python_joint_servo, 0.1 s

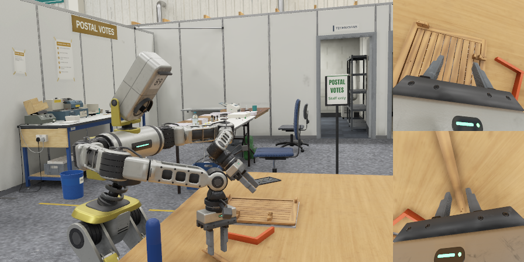R joints 93 31 -104 72 -84 79 -114, 543 -198 42, -1 -1 -100, -45 -89 1, 35. L joints 92 60 -101 132 -141 83 94, 463 244 115, 68 19 -71, 27 -96 0, 68. Torso joints 306. Base. Camera 1131 -1208 529, -53 84 -12, 85 53 -4
right.servo_j([1.616, 0.544, -1.823, 1.249, -1.460, 1.376, -1.984])
right.gripper.move(0.035)
left.servo_j([1.603, 1.047, -1.760, 2.305, -2.454, 1.456, 1.640])
left.gripper.move(0.068)
torso.move(0.306)
base.move(0.000, 0.000, 0.000)

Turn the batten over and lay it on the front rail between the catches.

right.servo_j([1.599, 0.536, -1.826, 1.236, -1.467, 1.361, -1.988])
